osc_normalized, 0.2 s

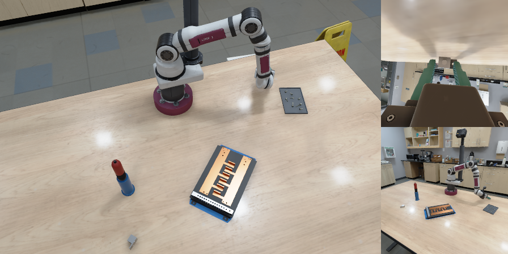R -48 457 19, -74 45 -50, -52 -86 0, 34. Camera 839 -153 972, -57 15 -81, 29 96 -2

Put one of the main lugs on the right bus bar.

[-0.017, 0.013, -0.011, 0.000, 0.000, 0.000, 0.16]
